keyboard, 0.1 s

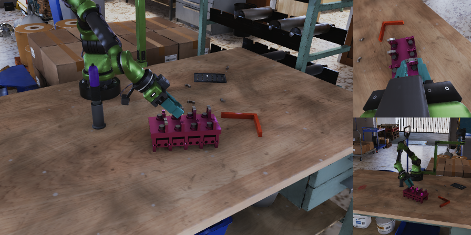R 12 492 915, 70 71 10, 15 0 -99, 30. Camera 631, 1 49 87, 100 -2 0

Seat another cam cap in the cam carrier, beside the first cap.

> f6 x4
